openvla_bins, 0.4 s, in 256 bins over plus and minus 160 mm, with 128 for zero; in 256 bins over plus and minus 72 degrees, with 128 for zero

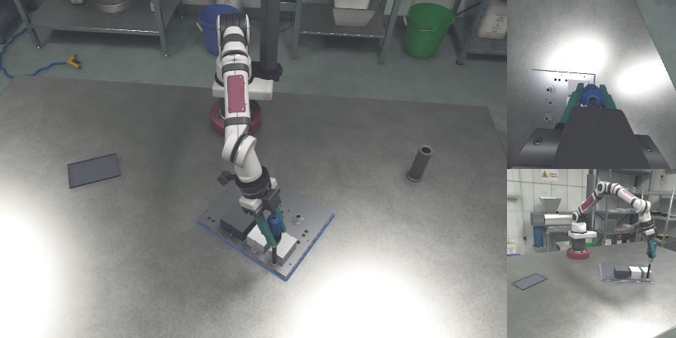R 50 143 929, 31 75 59, -60 63 -49, 30. Camera 965, 0 -65 -76

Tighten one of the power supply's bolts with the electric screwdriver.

128 132 132 128 128 128 2
